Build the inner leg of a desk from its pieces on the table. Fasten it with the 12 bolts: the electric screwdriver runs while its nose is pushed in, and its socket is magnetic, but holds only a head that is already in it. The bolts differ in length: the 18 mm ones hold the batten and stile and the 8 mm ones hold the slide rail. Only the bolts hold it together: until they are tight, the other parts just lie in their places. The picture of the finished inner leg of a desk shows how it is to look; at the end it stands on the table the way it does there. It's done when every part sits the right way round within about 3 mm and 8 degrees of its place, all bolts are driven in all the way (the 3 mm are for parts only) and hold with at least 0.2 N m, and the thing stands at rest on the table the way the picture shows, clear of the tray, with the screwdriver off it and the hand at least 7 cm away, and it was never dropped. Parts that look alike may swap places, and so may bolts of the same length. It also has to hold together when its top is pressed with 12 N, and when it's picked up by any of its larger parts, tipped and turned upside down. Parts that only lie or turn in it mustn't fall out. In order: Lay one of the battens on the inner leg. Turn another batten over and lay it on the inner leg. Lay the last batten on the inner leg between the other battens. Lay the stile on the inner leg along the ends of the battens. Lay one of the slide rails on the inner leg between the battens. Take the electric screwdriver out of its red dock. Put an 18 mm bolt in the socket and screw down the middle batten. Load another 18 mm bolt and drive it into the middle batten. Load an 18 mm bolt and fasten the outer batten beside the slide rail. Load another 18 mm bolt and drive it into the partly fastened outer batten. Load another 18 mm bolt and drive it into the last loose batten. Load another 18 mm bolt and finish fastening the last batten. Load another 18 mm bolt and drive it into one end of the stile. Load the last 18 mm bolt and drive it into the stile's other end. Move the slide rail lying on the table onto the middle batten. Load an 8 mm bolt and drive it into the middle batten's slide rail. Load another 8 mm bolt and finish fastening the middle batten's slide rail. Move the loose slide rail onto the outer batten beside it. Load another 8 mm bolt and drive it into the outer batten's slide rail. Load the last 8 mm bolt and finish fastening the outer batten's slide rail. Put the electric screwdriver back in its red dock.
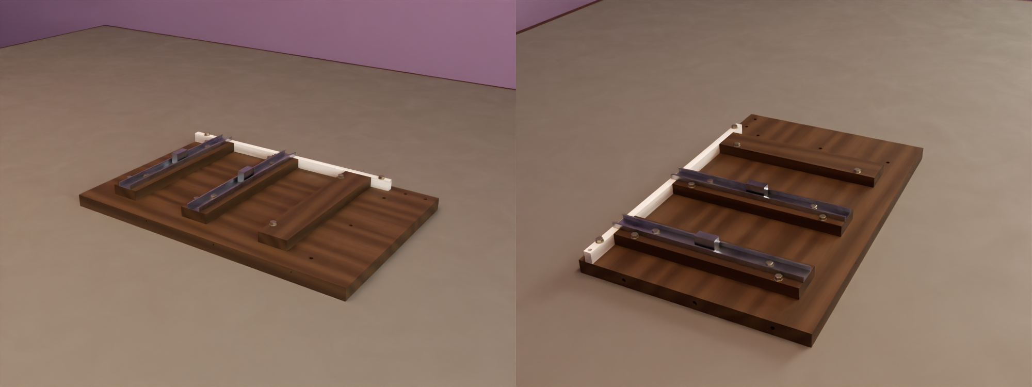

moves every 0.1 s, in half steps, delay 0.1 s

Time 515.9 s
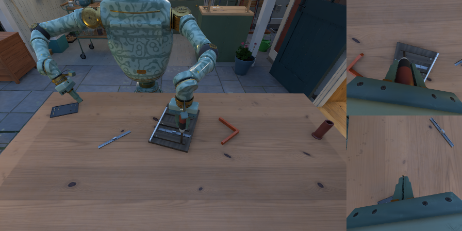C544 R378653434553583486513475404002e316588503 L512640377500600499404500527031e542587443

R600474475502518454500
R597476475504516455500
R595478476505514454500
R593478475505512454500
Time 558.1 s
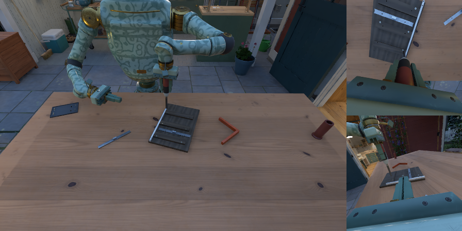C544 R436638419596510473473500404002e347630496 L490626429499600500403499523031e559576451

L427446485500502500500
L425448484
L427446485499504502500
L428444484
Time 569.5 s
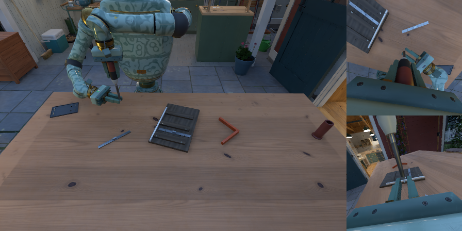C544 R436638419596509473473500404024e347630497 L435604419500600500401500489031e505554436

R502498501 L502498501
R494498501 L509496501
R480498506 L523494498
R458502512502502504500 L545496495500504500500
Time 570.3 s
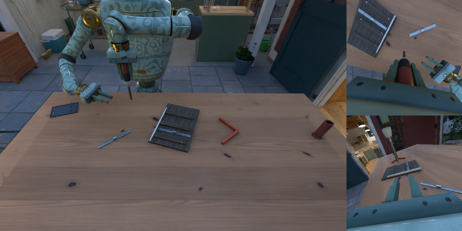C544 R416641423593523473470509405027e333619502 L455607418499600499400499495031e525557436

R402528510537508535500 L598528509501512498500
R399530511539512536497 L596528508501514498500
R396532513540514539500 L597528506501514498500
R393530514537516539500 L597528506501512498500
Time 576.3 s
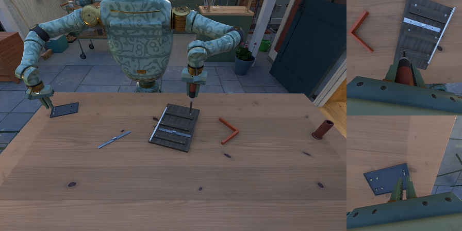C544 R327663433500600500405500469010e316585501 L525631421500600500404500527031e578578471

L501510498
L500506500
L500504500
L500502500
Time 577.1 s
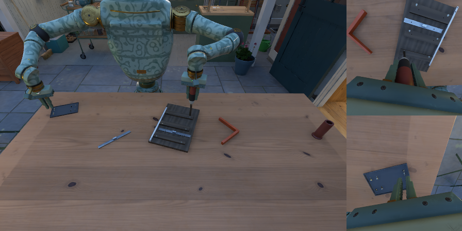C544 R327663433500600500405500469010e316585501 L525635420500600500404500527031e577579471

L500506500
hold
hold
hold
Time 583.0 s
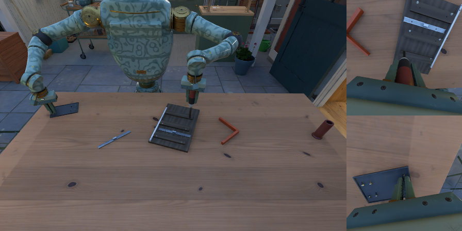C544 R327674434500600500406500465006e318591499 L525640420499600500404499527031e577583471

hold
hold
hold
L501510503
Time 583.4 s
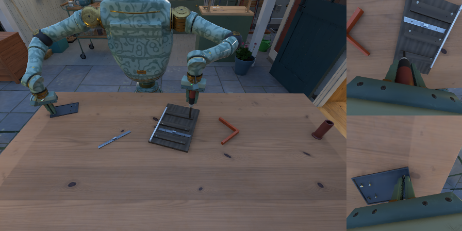C544 R327674434500600500406500465006e318591499 L525640420499600500404499527031e577583471

hold
hold
R503500499500500500494 L500510500
hold
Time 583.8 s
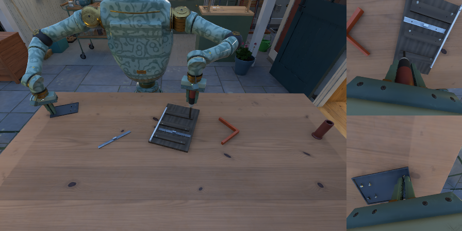C544 R327674433500600500406500465006e318591499 L525640420499600500403499526031e577583471

hold
hold
R500498500
hold
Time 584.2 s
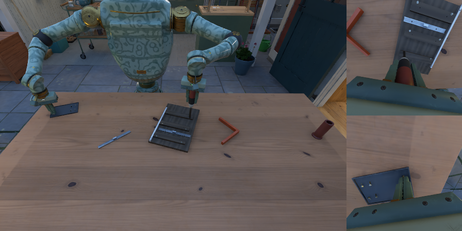C544 R327674433500600500406500465001e318591499 L525640420499600500404499527031e577583471

hold
hold
hold
hold
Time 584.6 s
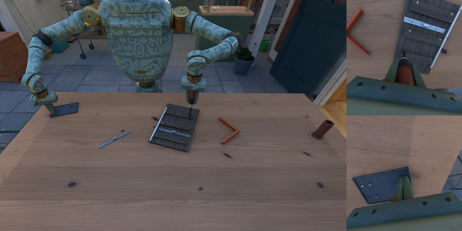C544 R327674434500600500406500465001e318591499 L525640420499600500404499527031e577583471

hold
hold
hold
hold
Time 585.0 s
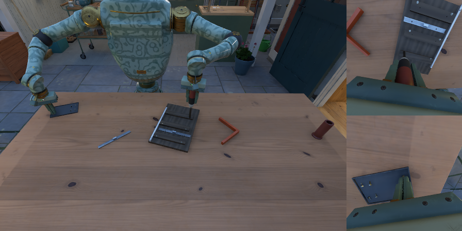C544 R327674434500600500406500465002e318591499 L525640420499600500404499527031e577583471

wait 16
R501488498
R501470498
R511450497499498497500
R526438495496494491500
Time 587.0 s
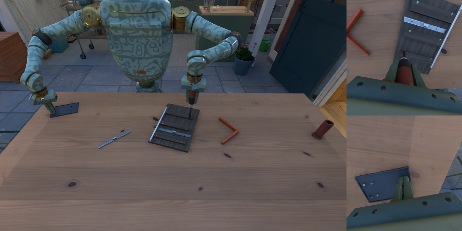C544 R327670433500600500406500465002e317588500 L525640420499600500404500527031e577583471

R555444491494486480500
R582460489490480470500
R596474486486476466500
R600482486485476463500
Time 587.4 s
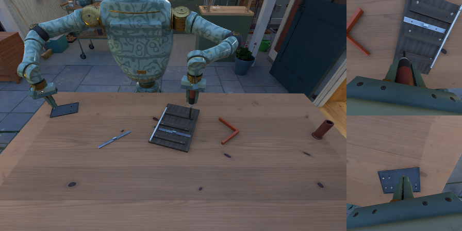C544 R341659431516598494412512454002e316584501 L525640420499600500404499527031e577583471

R604484487484476462500
R609482487479476461500
R612478486476476462500
R612476486475478461500
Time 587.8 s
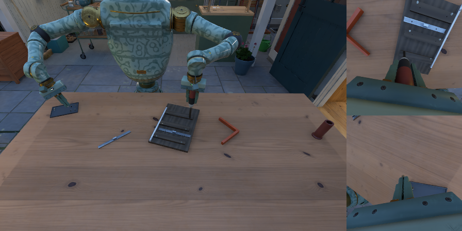C544 R363655428544589487427526436002e317588501 L525640420499600500404499527031e577583471

R612474486475478461500
R613474488472478462500
R612474486471482463500
R609474487468484464500e532568498
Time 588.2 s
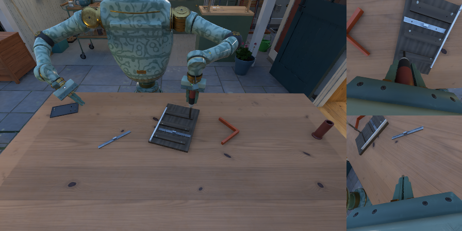C544 R387650426569570481447529420002e320598500 L525640420499600500404499527031e577583471

R603476488468484464500
R601476489469486467500
R600474486469490467500
R602472487467490466500
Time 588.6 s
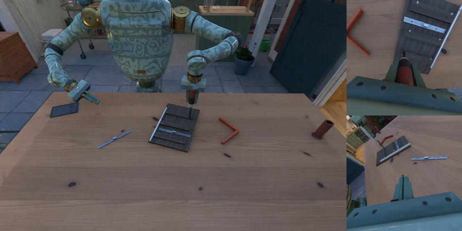C544 R409645423586546476463520409002e329613499 L525640420499600500404500527031e577583471

R602472487464492466500
R599472488466494467500
R576478491474496474500
R551484494483498482500
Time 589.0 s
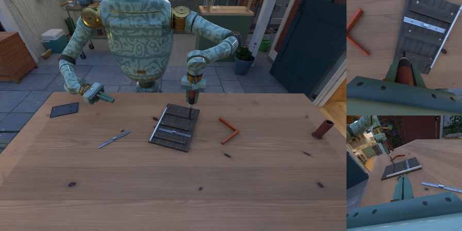C544 R431639420595517473472505404002e344628497 L525640420499600500404499527031e577583471

R525492497489500491500
R510498499
hold
hold
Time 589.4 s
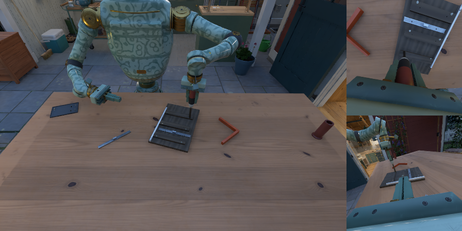C544 R435637419596510473473500404002e347630497 L525640420499600500404499527031e577583471

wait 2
L500506500
L500500500
L499496502
L501498503500496500500
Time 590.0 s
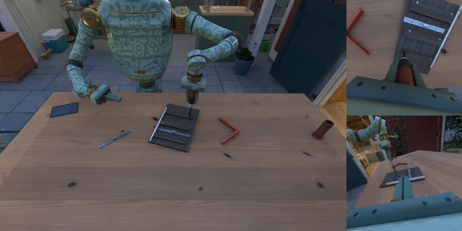C544 R435637419596510473473500404002e347630497 L525639420499600500404499527031e577582471

L501498503500494500500
L502496501500494500500
L500492500
L499490502500498500500
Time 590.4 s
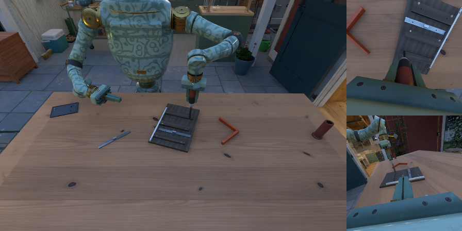C544 R435637419596510473473500404002e347630497 L525639420499600500403499523031e577582472

L499490502
hold
hold
hold
hold
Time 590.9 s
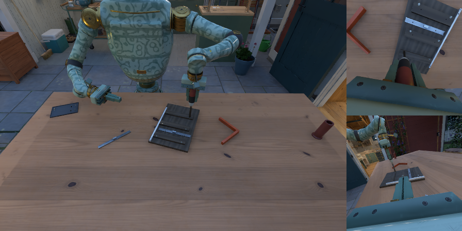C544 R435637419596510473473500404002e347630497 L525638420499600500403499523031e577582472

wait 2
L499494502
L496470502
L490442501
L465438500
L436450498
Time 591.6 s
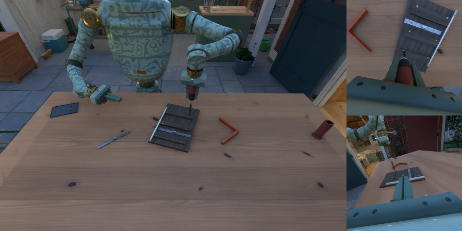C544 R436637419596510473473500404002e347630497 L524630420499600499403499523031e576578469

L415458497501502498500
L408460497
L408460497500502500500
L411460497
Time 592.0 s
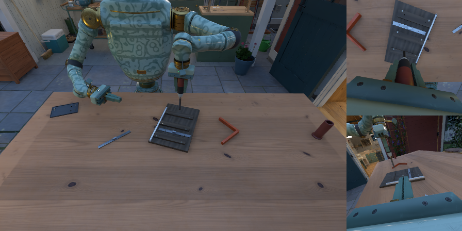C544 R435637419596510473473500404002e347630497 L505621420500600500403500524031e565573456

L412460498
L408458497499502502500
L405458498
L405458498500502500500
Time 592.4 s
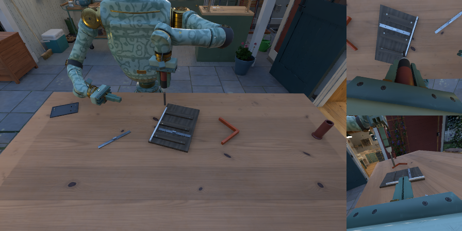C544 R436637419596510473473500404002e347630497 L486613419500600500403500525031e550566445

L409460498
L414462499499502502500
L411460499
L407460499499502502500
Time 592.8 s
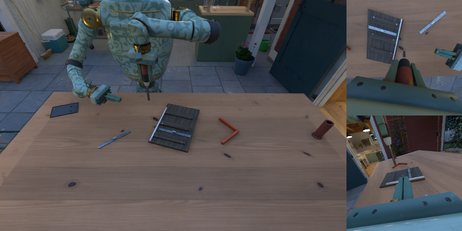C544 R435637419596510473473500404002e347630497 L466605419500600500403500526031e533559438

L407466499
L411476499
L417490501
L423500499
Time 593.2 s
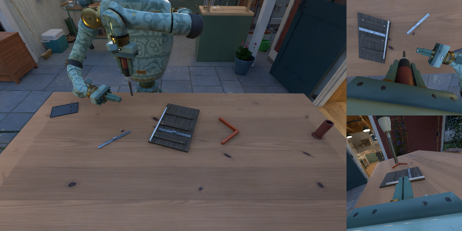C544 R435637419596510473473500404002e347630497 L446599419500600500404500527031e514554436

L452502498
L484500499
hold
hold
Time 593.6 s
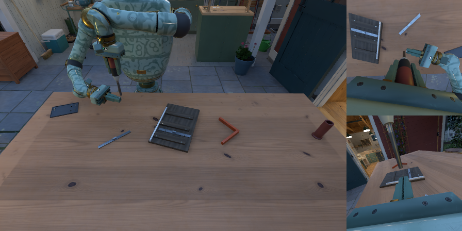C544 R435637419596510473473500404002e347630497 L438599418500600500404500527031e508554436

hold
hold
hold
hold
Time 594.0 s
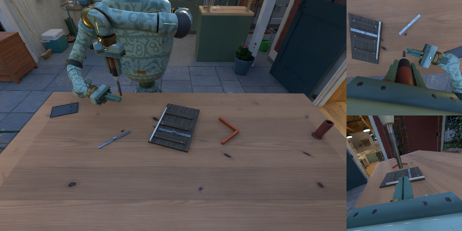C544 R435637419596510473473500404002e347630497 L438599418500600500404500527031e508554436

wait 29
L499498502
L494500501
L489502503
L485506505
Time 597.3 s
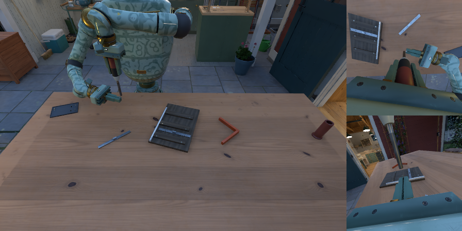C544 R435637419596510473473500404002e347630497 L437600418500600500404500527031e507555436

L485510505
L491510504
L497508501
L500506500
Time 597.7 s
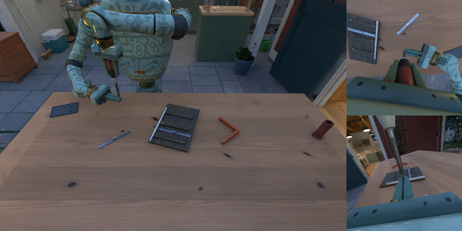C544 R435637419596510473473500404002e347630497 L434602419500600500404500527031e505556436

L502504501
R499498502 L502502501
hold
L500500500
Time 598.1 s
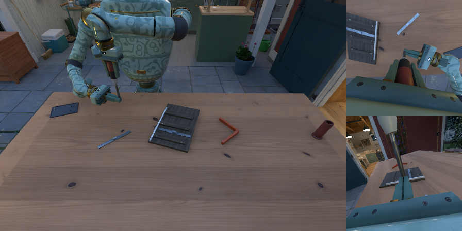C544 R435637419596510473473500404002e347630497 L435603419499600500404499527031e505557436

L500500500500502500500
hold
hold
hold
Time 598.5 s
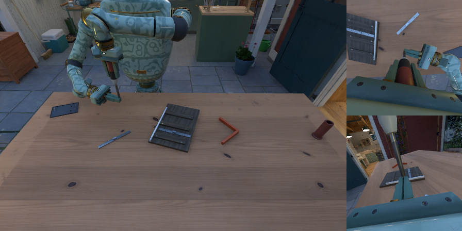C544 R435637419596510473473500404002e347630497 L435603419499600500404499528031e505557436

hold
L502498504500516500500
L501498506500538500500
L500498504500548500500
L496498502500550500500
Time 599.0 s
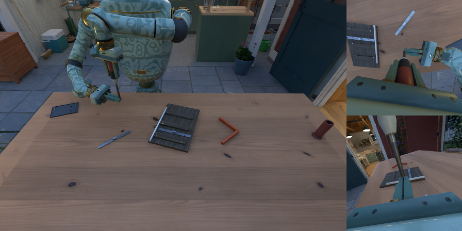C544 R435637419596510473473500404002e347630497 L435603419499600500413499549031e505560435

L497498498500550500500
L499498497500550500500
L503498499499550502500
L506500501499548502500
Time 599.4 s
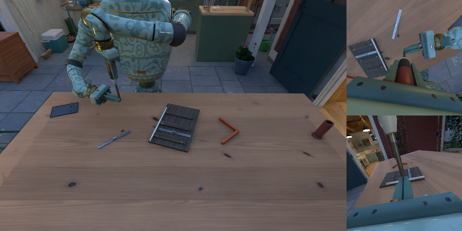C544 R435637419596510473473500404002e347630497 L434603419499600500437500578031e504564435

L503500502500512500500
L501500503501464498500
L498500503498436499500
L498498503498428499500
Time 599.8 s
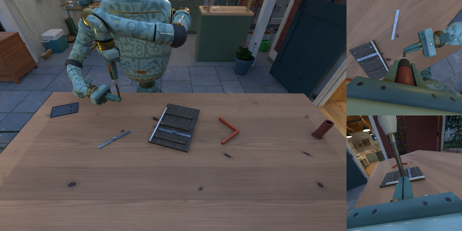C544 R435637419596510473473500404002e347630497 L435603419499600500426499567031e504562435

L500498500500426500500
L501500498500426500500
L503498499500428500500
L503496502498428499500
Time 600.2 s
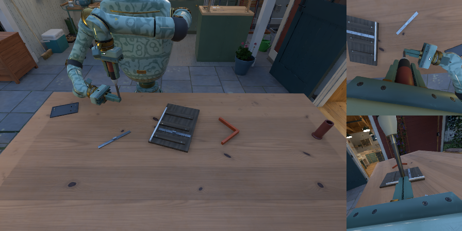C544 R435637419596510473473500404001e347630497 L435604419499600500402499518031e505556436

L502496504498426499500
L502498504498428499500
L502498501500458500500
L501500498500496500500
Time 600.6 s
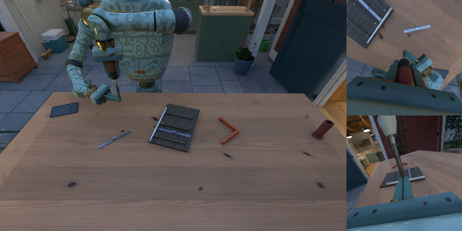C544 R435637419596510473473500404001e347630497 L435604419499600500404499472031e506551437

L501498498501520498500
L500496500499532497500
L501494503498524499500
L501496503498510499500
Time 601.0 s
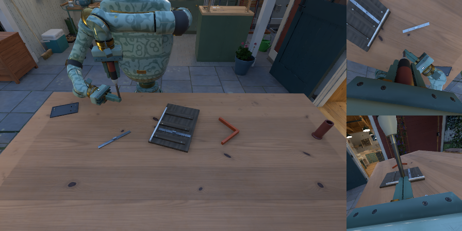C544 R435637419596510473473500404001e347630497 L435604419500600500401499488031e505552436

L502496501
hold
hold
hold
hold
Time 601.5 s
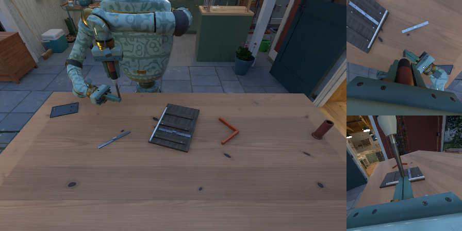C544 R435637419596510473473500404001e347630497 L435603419499600500401499489031e506553436

hold
hold
hold
hold
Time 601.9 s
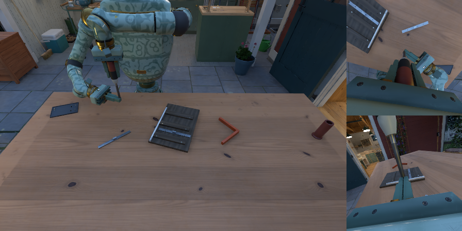C544 R435637419596510473473500404001e347630497 L435603419499600500401499489031e506553436

hold
hold
hold
hold
hold
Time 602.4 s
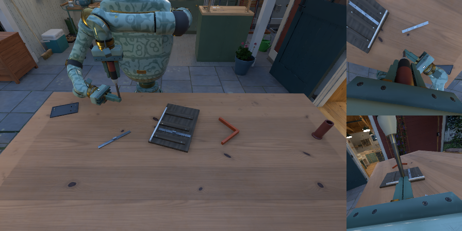C544 R435637419596510473473500404001e347630497 L435603419499600500401499489031e505553436

hold
R500498500500500500523
R500500500
hold
R492500505 L508498498
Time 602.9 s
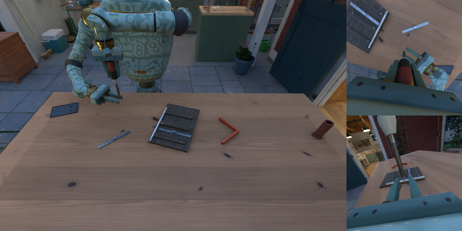C544 R435637419596510473473500404024e347630497 L435603419500600499401500489031e505552437

R478498510 L521496492500502500500
R458500514506500501500 L541504479502506501500
R442502518518502502500 L555520464502510501500
R435506514534504502500 L564536453500516500500
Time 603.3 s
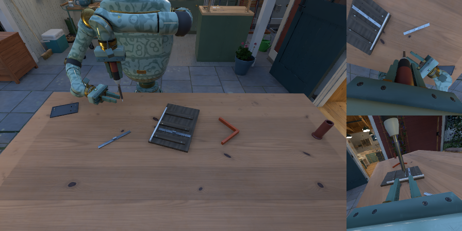C544 R429637421596511473472503404024e341627501 L441604415500600500400500492031e512555436

R440512510550508503503 L566544447500518500500
R444514508561512504500 L563546447500518500500
R447516510567514506494 L559546450498518499500
R444516510567518506500 L559546450498518499500
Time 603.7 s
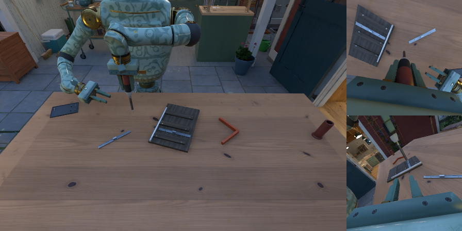C544 R415640424593524473465539415024e331617503 L455614403499600500400499506031e521566435

R445514509565520505500 L562548444500520500500
R447514510565522505500 L563548443500520500500
R447516510564526507500 L566548447498518499500
R446516511563528508500 L554538458497516501500
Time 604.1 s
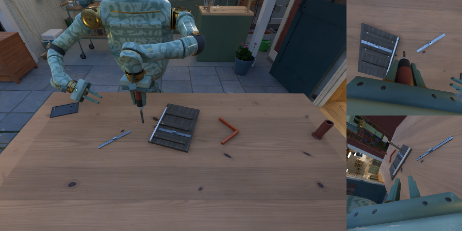C544 R404644426588541475452572450021e323605503 L468625391500600501402500520031e526576436

R446514511561530507503 L535524470499510502500
R445514509560534506500 L518512483500506500500
R444518510559536508494
R444516510558538510500
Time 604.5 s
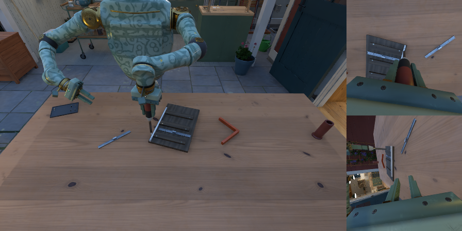C544 R392647428580556477442582499024e318595504 L475631385500600500404500527031e527579437

R444514510556540509500
R444516510553542509500 L500496500
R446516511552544511500
R446514511551548513500
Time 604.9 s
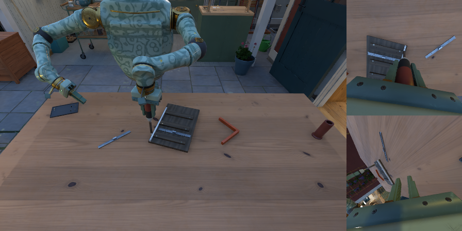C544 R380651430569570480445568549018e316587504 L475631385500600500404500527031e527579437

R444514510549550512500
R444514510545552511503
R444514510544552513497
R446512511541554513500
